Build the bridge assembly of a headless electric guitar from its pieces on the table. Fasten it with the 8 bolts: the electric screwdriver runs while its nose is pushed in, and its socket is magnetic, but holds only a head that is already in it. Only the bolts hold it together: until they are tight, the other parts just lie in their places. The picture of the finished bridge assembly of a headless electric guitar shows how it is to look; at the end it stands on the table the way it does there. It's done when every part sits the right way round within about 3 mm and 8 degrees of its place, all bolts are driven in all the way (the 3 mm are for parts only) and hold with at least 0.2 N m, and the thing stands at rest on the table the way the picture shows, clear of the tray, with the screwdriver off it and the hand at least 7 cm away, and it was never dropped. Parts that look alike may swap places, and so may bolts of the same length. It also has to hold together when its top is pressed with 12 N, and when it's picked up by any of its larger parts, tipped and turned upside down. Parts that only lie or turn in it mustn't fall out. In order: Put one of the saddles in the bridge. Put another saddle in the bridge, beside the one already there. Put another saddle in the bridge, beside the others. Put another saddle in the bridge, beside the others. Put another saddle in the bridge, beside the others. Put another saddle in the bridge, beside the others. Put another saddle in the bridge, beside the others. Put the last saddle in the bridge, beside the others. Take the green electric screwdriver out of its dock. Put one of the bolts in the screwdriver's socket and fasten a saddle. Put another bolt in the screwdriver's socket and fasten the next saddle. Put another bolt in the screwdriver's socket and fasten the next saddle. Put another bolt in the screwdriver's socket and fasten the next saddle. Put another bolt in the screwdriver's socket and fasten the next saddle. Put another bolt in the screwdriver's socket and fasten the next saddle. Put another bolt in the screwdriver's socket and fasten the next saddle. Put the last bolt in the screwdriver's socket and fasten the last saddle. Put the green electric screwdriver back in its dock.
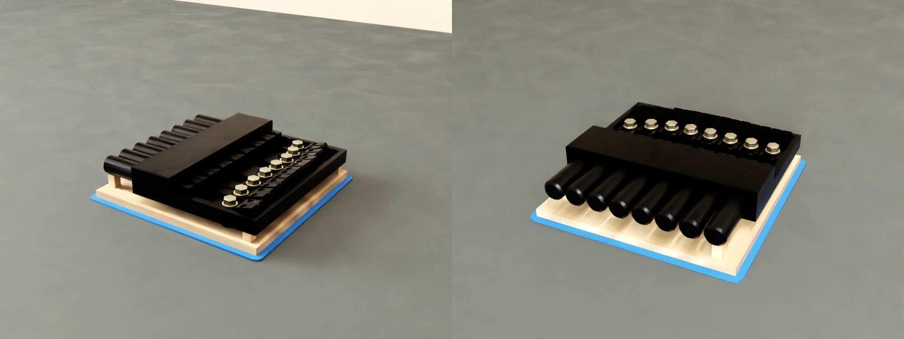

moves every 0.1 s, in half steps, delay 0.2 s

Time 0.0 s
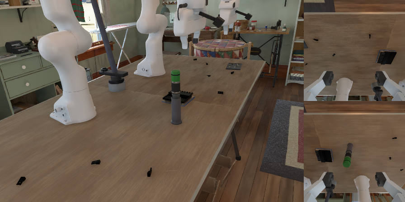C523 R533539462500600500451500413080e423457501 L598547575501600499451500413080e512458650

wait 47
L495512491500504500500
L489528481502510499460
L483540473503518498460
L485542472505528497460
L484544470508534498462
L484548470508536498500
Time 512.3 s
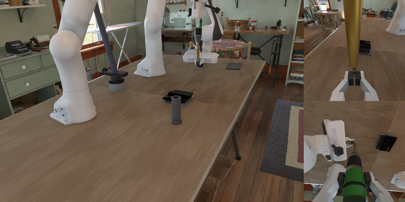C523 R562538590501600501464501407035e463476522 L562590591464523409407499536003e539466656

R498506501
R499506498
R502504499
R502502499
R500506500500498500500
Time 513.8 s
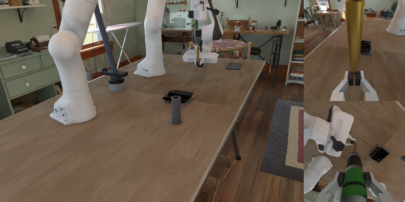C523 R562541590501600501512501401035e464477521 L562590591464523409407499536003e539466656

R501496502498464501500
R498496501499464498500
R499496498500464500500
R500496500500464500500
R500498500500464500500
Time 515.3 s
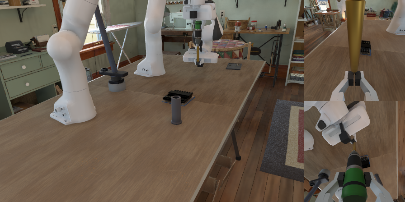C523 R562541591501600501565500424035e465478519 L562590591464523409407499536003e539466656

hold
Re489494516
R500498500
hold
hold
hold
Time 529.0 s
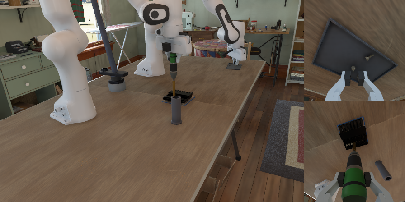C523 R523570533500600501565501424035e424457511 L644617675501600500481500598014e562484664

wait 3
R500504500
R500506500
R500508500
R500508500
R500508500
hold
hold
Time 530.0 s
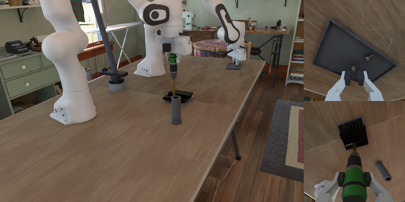C523 R523570533500600501565501424035e424457511 L644616675501600500481500598014e562484664

hold
hold
R500508500
hold
hold
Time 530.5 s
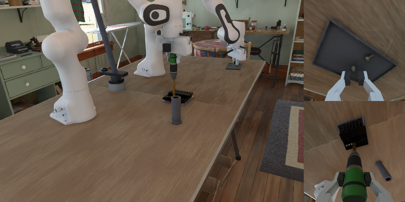C523 R523570533500600501565501424035e424457511 L644616675501600500481500598014e562484664

hold
hold
hold
R497508499
hold
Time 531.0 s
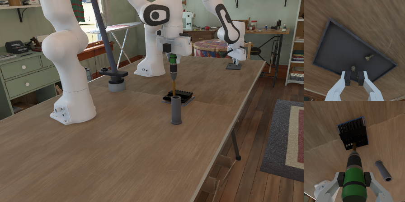C523 R523571533500600501565501424035e425457511 L644616675501600500481500598014e562484664

hold
R500506500
hold
hold
hold
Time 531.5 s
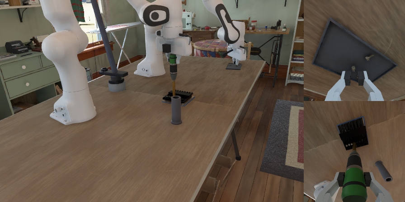C523 R523571533500600501565501424035e425457511 L644617675501600500481500598014e562484664

hold
R500508500
hold
hold
hold
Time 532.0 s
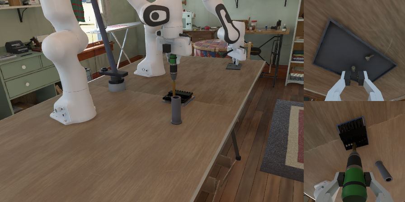C523 R523571533500600501565501424035e425457511 L644617675501600500481500598014e562484664

hold
hold
hold
R499506498
hold
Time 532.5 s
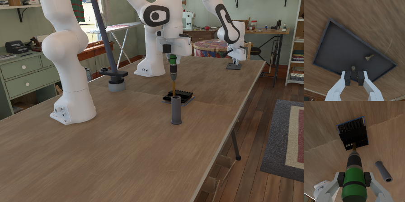C523 R523571533500600501566501425035e425457511 L644616675501600500481500598014e562484664

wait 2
R500504500
R500500500
R500498500
R500498500
hold
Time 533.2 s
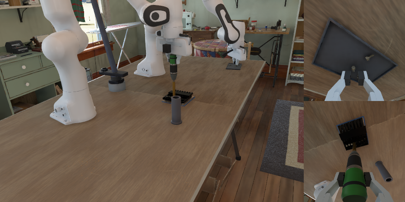C523 R523571533500600501565501424035e425457511 L644616675501600500481500598014e562484664

hold
hold
hold
hold
hold
hold
R500500500
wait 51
L502502499
R500496500 L506508499
R499492498 L511512498
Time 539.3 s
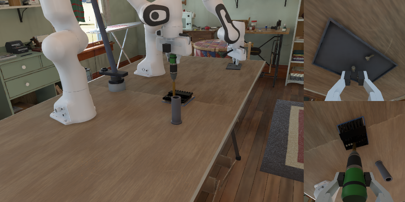C523 R523571533500600501565501424035e424457511 L644617675501600500481500598014e562484664

R500486500 L507512500
R500482500 L504508502
R500484500
R500486500 L502502499
R500482500 L500504500
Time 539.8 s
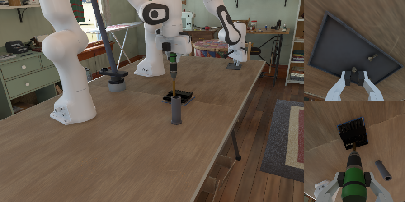C523 R523568533501600501565500424035e422457511 L646619675501600500481500598014e564486664

R500478500
R502476499 L498504501
R502474499
R500478500
R500482500
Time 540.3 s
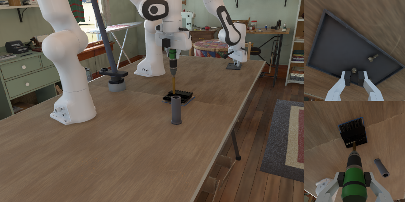C523 R523564532501600501565500424035e419457512 L646620675501600500481500598014e564487664

R500490500
hold
hold
L500500500500500500495
hold
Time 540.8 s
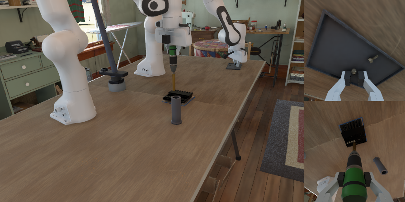C523 R523561533501600501565500424035e418457512 L645620675501600500481500598014e564487664

hold
L500500500500500500497
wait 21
L500498500
L497496499
L495498499500498500500
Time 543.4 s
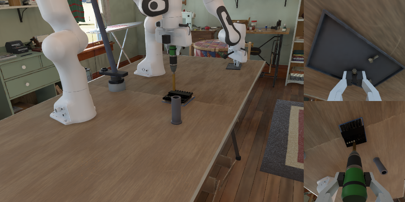C523 R523561533501600501565500424035e418457512 L645620675501600500481500598008e564487664

L492500498
L492500498
hold
L497502499
hold
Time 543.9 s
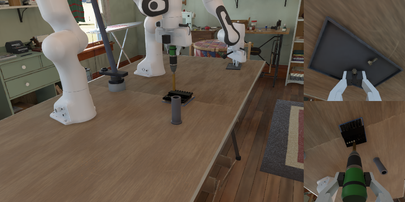C523 R523561533501600501565500424035e418457512 L644619674501600500480500598008e563486664

hold
L500500500500500500505
hold
hold
hold
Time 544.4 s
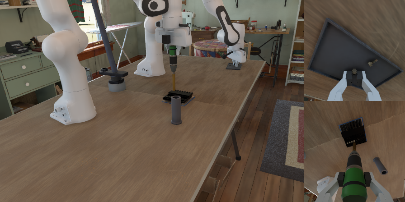C523 R523561533501600501565500424035e418457512 L644620674501600500480500598013e563486664

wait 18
L500498500
L503494501
L503488501
L501482502
L498484501
L500492500
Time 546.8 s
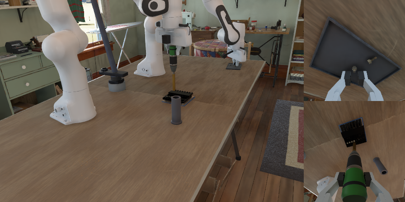C523 R523561533501600501565500424035e418457512 L644617674501600500480500598013e562485664

hold
hold
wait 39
L501502502500500500497
L507508503500502500507
L508512502500504500500
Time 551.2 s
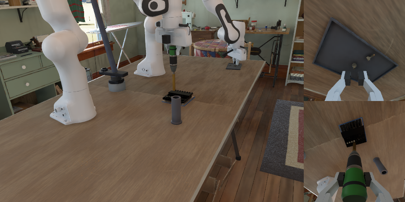C523 R523561533501600501565500424035e418457512 L644616674501600500480500598013e562484664

L504512500
L502510499
L500508500500500500500
L500506500
L500504500
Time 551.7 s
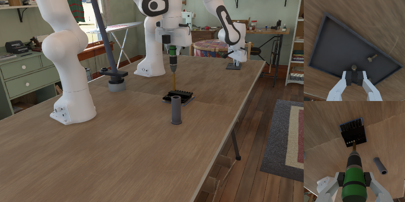C523 R523561533501600501565500424035e418457512 L645619675500600500481500598010e564487664

hold
L498502501
L500502500
hold
L501502497
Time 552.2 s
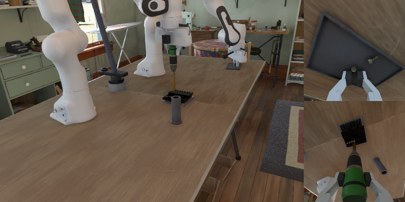C523 R523561532501600501565500424035e418457512 L645620675500600500481500598010e564487664

hold
L500502500500500500490
hold
hold
hold
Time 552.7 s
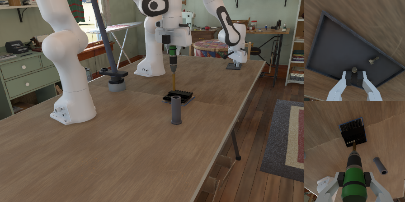C523 R523561533501600501565500424035e418457512 L645620675501600500481500598009e564487664

hold
hold
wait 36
L500496500
L498476497498500501500
L495454491497498502500
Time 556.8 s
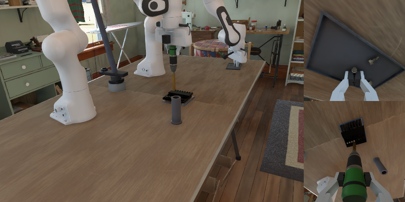C523 R523561533501600501565500424035e418457512 L645620675500600500481500598003e564487664

L481436476491492505500
L461432458484486512500
L444438438479482515500
L435452427474480518500
L431464418473480521500
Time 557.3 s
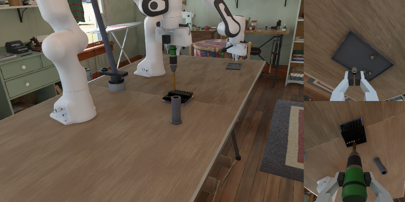C523 R523561532501600501565500424035e418457512 L638605666495599490472508596003e553476664

L433470417472480524500
L432474415472480524500
L430478416472480524500
L428482415475482524500
R500494500 L426486416476482526500
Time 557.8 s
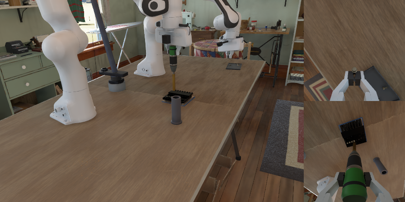C523 R523561533501600501565500424035e418457512 L620597644481591464451523584003e543468663

R501478502 L429490414476482526500
R507458508 L434492414475482529500
R522438522 L434494414475484529500
R536430537 L432494415476484531500
R550430547 L429494414478486530500
